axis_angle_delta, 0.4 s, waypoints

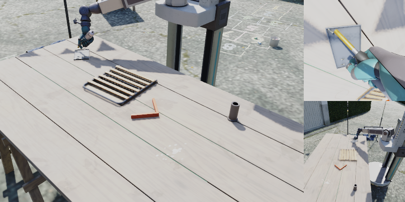R 598 -320 71, 86 28 -43, -50 27 -82, 0, tips 36 65 102, 19 31 73, 5 28 74, -8 26 69, -21 27 69. Base. Camera 1573 1208 853, -61 -56 -56, -68 73 1

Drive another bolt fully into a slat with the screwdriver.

position: -0.7 0.9 -2.5; rotation: -0.97 0.11 0.21 9.8; thumb: -0.2 0.3 -0.1; index: 0.0 0.0 -1.0; middle: 0.0 0.1 0.0; ring: 0.0 0.3 -1.6; little: 0.3 0.2 -2.2
